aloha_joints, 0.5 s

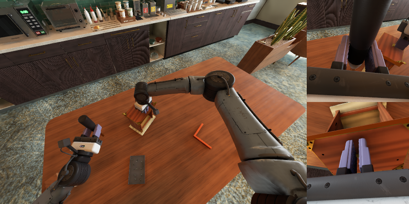R joints 87 31 -102 92 87 -77 -147, 555 -138 210, 0 0 -100, -48 88 -1, 9. L joints 40 50 -63 128 -24 -39 -100, 512 126 309, 87 -49 -1, -49 -87 0, 30. Torso joints 384. Base. Head -27 54. Camera 225 -33 763, 52 -27 -81, -45 -89 0
[0.695, 0.879, -1.105, 2.233, -0.425, -0.678, -1.752, 0.32, 1.521, 0.542, -1.775, 1.606, 1.513, -1.343, -2.572, 0.09, 0.384, 0.000, 0.000, 0.000, -0.471, 0.942]

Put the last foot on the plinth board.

[0.683, 0.876, -1.102, 2.226, -0.441, -0.670, -1.746, 0.00, 1.535, 0.530, -1.746, 1.541, 1.540, -1.379, -2.114, 0.06, 0.388, 0.000, 0.000, 0.000, -0.473, 0.941]
